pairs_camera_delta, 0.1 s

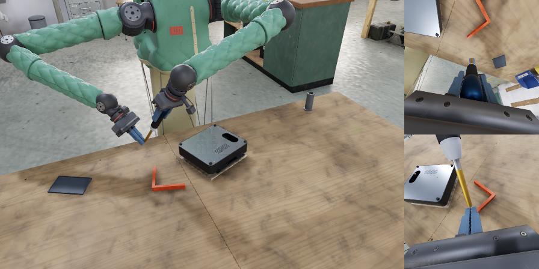R -245 28 1314, 67 74 10, -46 52 -72, 2. L -156 -67 1192, -45 57 69, -69 26 -67, 35. Camera 913, -2 -82 -57

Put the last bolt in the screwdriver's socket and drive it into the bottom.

R: position x=+1 y=+0 z=-1 rotation rx=+0.1 ry=+0.0 rz=+0.0 grip=-1 | L: position x=+0 y=+0 z=+0 rotation rx=+0.1 ry=+0.0 rz=+0.0 grip=-35
